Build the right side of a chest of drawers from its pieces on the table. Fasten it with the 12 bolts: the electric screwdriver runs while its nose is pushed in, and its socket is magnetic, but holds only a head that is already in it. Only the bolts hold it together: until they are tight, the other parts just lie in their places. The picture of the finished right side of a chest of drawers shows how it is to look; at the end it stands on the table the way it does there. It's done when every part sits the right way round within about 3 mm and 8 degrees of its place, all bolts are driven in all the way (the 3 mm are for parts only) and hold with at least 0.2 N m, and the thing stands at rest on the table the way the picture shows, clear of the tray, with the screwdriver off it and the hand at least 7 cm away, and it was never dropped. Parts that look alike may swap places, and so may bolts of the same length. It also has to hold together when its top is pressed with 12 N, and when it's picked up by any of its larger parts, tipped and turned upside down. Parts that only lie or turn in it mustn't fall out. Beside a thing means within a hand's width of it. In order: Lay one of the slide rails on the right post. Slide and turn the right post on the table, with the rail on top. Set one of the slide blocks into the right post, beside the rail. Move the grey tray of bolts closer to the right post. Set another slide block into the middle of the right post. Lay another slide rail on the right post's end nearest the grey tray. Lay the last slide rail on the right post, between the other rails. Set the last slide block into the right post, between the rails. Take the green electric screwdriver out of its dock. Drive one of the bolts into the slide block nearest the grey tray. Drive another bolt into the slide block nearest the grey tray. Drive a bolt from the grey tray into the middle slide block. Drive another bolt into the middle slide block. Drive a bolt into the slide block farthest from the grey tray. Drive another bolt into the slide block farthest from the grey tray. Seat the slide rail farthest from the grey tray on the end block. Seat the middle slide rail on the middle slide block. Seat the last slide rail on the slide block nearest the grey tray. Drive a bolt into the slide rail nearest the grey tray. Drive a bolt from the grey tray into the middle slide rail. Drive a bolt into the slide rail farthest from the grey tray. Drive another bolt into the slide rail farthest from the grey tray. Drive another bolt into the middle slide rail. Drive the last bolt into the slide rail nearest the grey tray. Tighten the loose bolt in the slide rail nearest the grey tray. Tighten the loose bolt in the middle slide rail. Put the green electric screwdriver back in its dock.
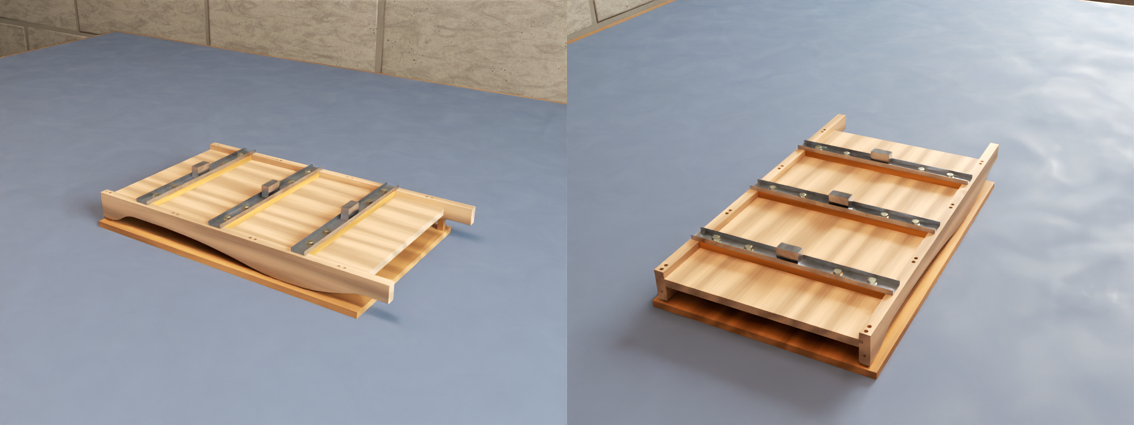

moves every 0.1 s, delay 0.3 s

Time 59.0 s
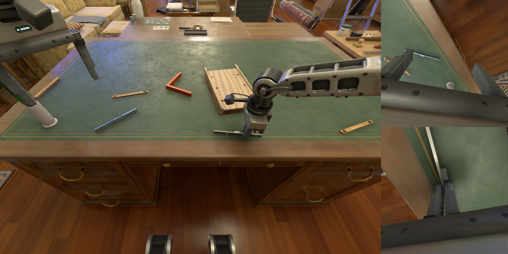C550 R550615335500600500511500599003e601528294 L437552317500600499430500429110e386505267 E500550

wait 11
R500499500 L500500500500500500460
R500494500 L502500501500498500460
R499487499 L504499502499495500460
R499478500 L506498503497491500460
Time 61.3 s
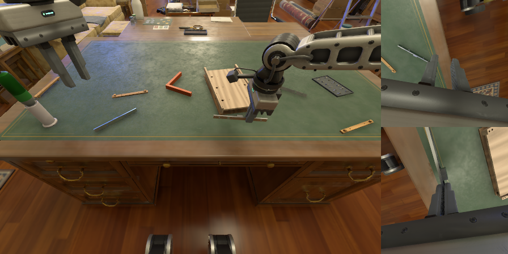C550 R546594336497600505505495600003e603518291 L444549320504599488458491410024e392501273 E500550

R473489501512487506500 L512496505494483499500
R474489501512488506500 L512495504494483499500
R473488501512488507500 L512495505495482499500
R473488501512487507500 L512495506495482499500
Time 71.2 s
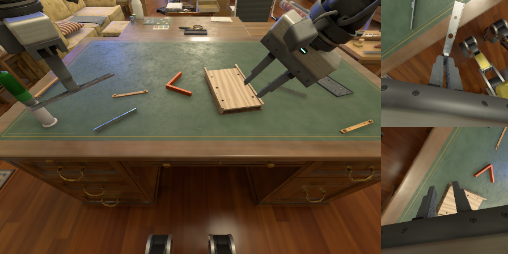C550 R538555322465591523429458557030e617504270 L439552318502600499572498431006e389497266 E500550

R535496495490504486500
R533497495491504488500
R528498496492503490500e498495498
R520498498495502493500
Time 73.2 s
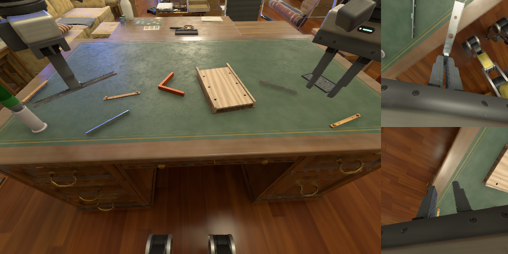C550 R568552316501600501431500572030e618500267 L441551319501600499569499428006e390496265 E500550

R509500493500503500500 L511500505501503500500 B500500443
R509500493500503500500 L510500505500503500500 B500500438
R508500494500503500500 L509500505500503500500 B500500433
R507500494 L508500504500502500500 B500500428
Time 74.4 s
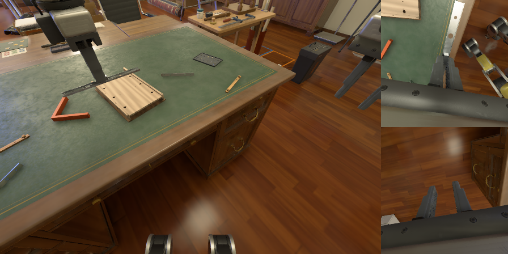C550 R578552309500600500439500579030e624508259 L452551325501600499561499421006e397493273 E500550

R499500501 L499500500 B500500420
R498500502500499499500 L498500499 B500500422
R497500502 L496500498500499500500 B500500425
R496500503500499500500 L495500498 B500500429
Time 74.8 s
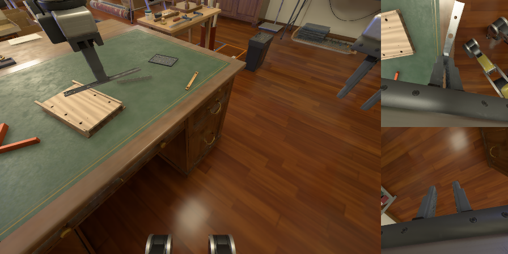C550 R579552308500600501439499580030e625508258 L452551326501600500561500421006e398493273 E500550

R495500504500498500500 L495500497500498500500 B500500433
R495500505500498500500 L494500497 B500500438
R494500505500498500500 L492500496500498500500 B500500443
R493500506500498500500 L491500496500498500500 B500500449
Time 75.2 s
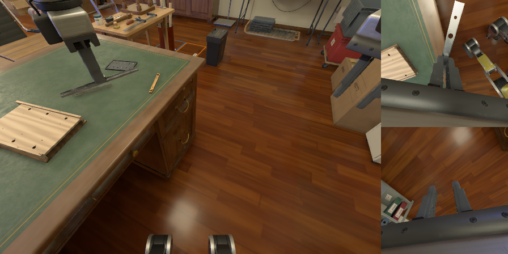C550 R577552309500600501438500579030e624507259 L451551325501600500562500421006e397494273 E500550

R492500506500498500500 L491500495500497500500 B500500456
R491500506500497500500e494490508 L490500495500497500500 B500500462
R490500507500497500500 L489500494500497500500 B500500469
R490500508500497500500 L489500494500497500500 B500500476
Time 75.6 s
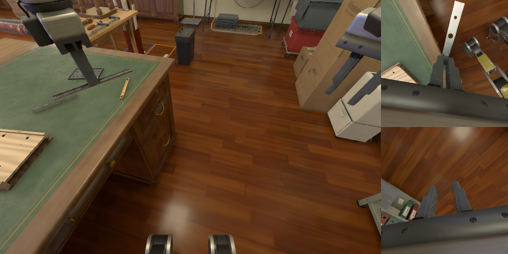C550 R574552312500600501436500577030e623505261 L447551323500600500564500423006e395494271 E500550

R490500508500497500500 L489500494499497500500 B500500484
R489500508500497500500 L489499494499497500500 B500500491
R489500507500497500500 L489500493500497500500
R490500506500497500500 L489500493500497500500
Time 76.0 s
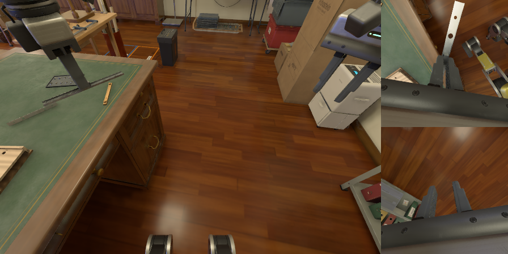C550 R570553315500600500432500574030e620503263 L443552321500600500568500426006e392496269 E500550

R493500505500498500500 L492500495500498500500
R496500503 L496500498500499500500
R499500501500499500500
hold
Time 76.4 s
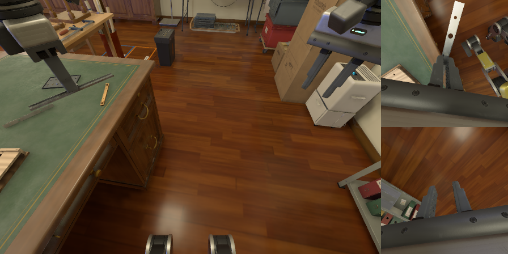C550 R566553318501600500429500570030e618500267 L438552318501600499571499430006e389498266 E500550

R500500500
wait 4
B505500500
B514500500
B524500500
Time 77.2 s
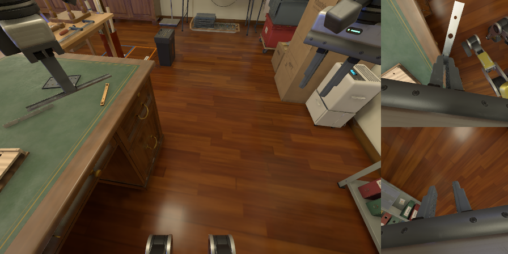C550 R565553318501600500428500570030e617500268 L438552318501600499571499430006e388499265 E500550

B534500499
B544500499
B552500499
B558500499
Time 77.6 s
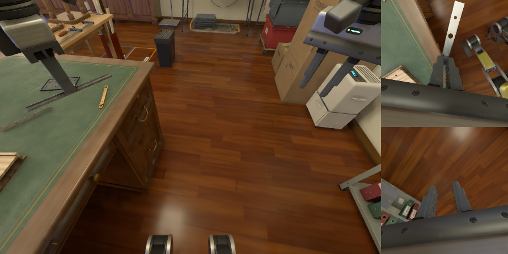C550 R565553318501600500428500570030e617500268 L438552318501600500571499430006e388499265 E500550

B562500499
R501500500 B565500499
B567500499
L501500501 B567500499
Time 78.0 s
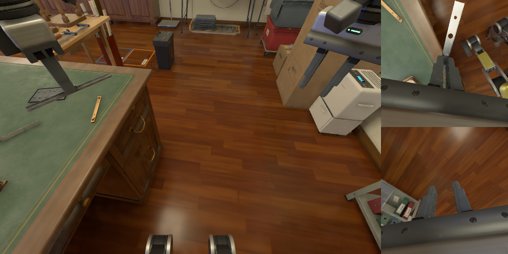C550 R565553318501600500428500570030e617500268 L438552318501600499571499430006e388499265 E500550

B565500499
B561500499
B556500499
B549500499
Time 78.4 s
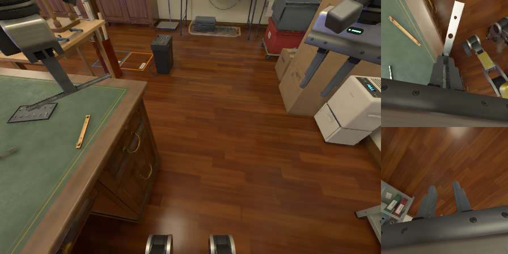C551 R565553318501600500428500570030e617500268 L438552318501600499571499430006e388498265 E500550

B541500499
B532500500
R499500499 L499499498 B522500500
B511500500
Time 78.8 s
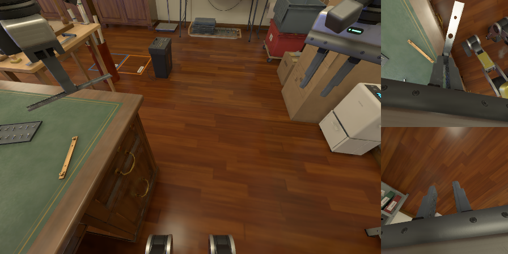C551 R565553318501600500428500570030e617500267 L438552318501600499571499430006e388498265 E500550

B503500502
R498499500 L498499497 B500500509
R494499504500498500500 L494500495500498500500 B500500518
R489500508500496500500 L489501493500496500500 B500500528
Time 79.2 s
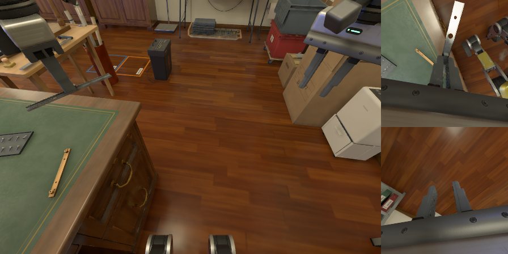C551 R565553318501600500428500570030e617500267 L438552317501600499571499430006e388498265 E500550

R486500508500496500500 L486501491500496500500 B500500538
R485500508500496500500 L486500490500496500500 B500500546
R485500508500496500500 L487500490500496500500 B501500554
R487500508500496500500 L487500491500496500500 B501500561
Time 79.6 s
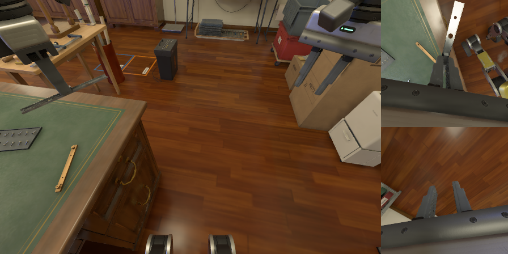C551 R563553320500600500426500568030e615499270 L435552316501600500573499432006e386500263 E500550

R488500507500497500500 L489500492500497500500 B500500567
R489500505501497500500 L490499492499497500500 B500500572
R490499504501497500500 L492499493499497500500 B500500576
R492500504500498500500 L494500494500498500500 B500500578
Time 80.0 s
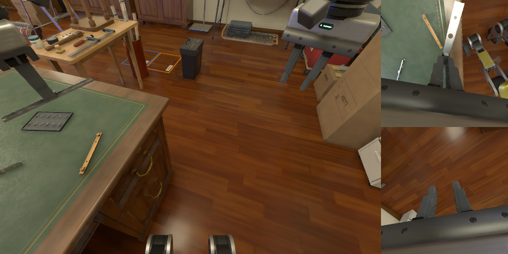C551 R556553323501600500422501563030e610497275 L429552311501600500577499436006e382504257 E500550

R494500503500499500500 L495500495 B500500580
R496500501500499500500 L497500497500499501500 B500500580
L498500499 B500500579
R501500500 L500500500 B500500577
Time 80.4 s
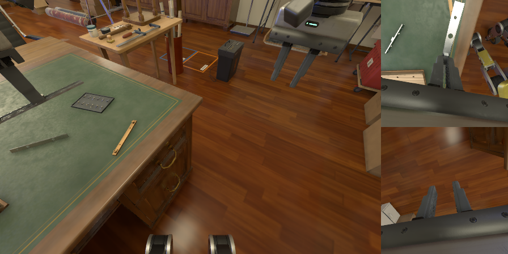C551 R552553325501600500420500560030e607496278 L426552308501600499580499440006e379507254 E500550

R502500499 L502500501 B500500574
R504500498500501500500 L504500503500501500500 B500500569
R507500497500502500500 L505499505500502500500 B500500563
R509500496501502500500 L507499506500502500500 B500500556
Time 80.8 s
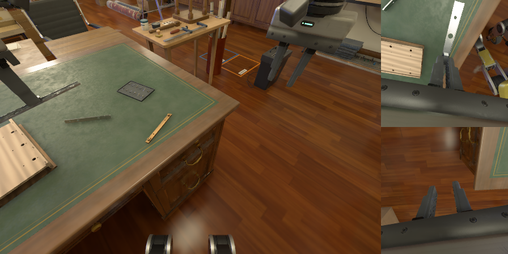C551 R551553326501600500419501559030e606496279 L425552308500600499580499440006e379507253 E500550

R510500495501503500500 L509500507500503500500 B500500549
R511500494500503500500 L510500508500503500500 B500500541
R512500494500503500500e508500490 L511500509500503500500 B500500532
R514500493500504500500 L512500509500504500500 B500500523
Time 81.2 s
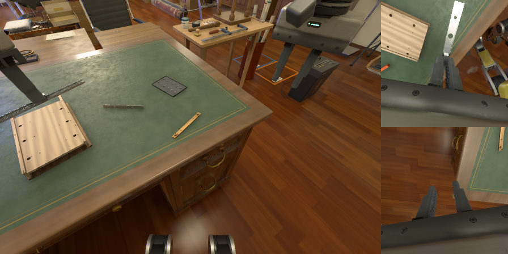C550 R554553325501600500421500561030e608497277 L427552310500600499579499439006e380505255 E500550

R515500492500504500500 L514500509500504500500 B500500513
R515500491500504500500 L515500510500504500500
R513500492500504500500 L513500509500504500500e510490510
R510500494500503500500 L510500507500503500500
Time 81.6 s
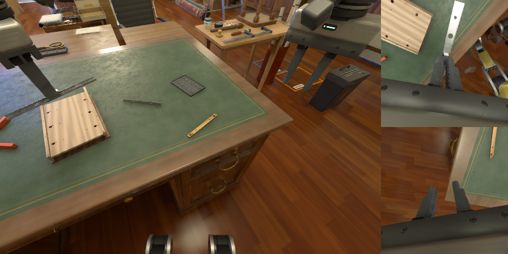C550 R559553322501600501424500565030e612498273 L432552313500600499576499434006e384502260 E500550

R505500496 L505499504
R502500498499501500500
L500500500
R500500500500500500500
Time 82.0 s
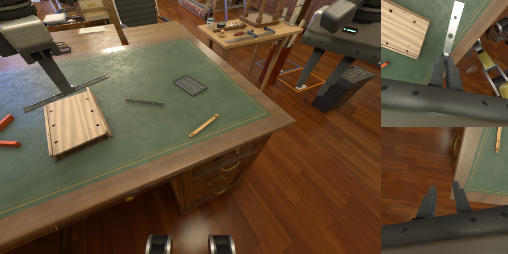C550 R565553319501600501428500569030e616500269 L437552317500600499572499431006e388499265 E500550

L501500500500501500500
L500500500
hold
L500500500
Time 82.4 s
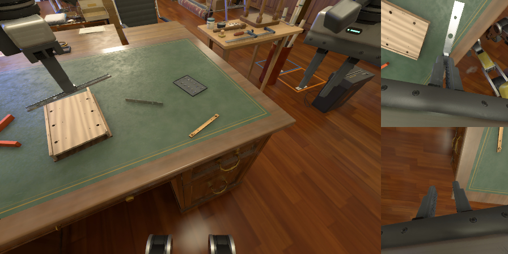C550 R565553318501600500428501570030e617500268 L437552317500600499572499430006e388499265 E500550

hold
L500500500
L496503503
L490508507500501500500
L481516511500502500500
L474523514500503500500
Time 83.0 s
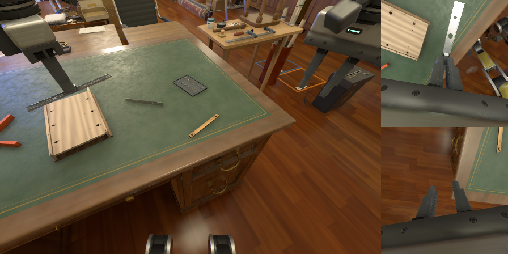C550 R565553318501600500428500570030e617500268 L438552317500600499571499430006e388499265 E500550

L469527517500505500500
L465530518501505500500e490523499
L462532519501505500500
L462533520501505500500
